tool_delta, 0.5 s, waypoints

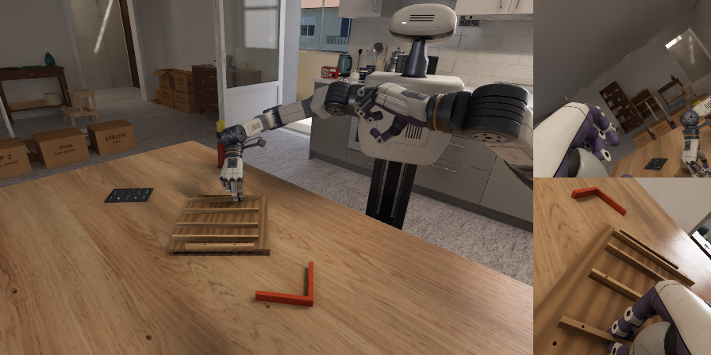R -88 528 951, 8 99 -9, -6 -8 -99, 1, tips 15 38 124, 24 51 126, 6 55 125, -10 43 56, -21 41 51. L 196 170 611, -48 71 52, 54 71 -45, 20, tips 17 -22 106, 17 -72 107, 6 -44 74, -10 -40 66, -21 -39 59. Base. Camera 564, 1 43 90, 100 -1 0

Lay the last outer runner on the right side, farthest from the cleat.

R500500501500500500499t504515494i499495498m500495498r500500500l500500500 L500500500500500500501t500500500i500500500m500500500r500500500l501500500
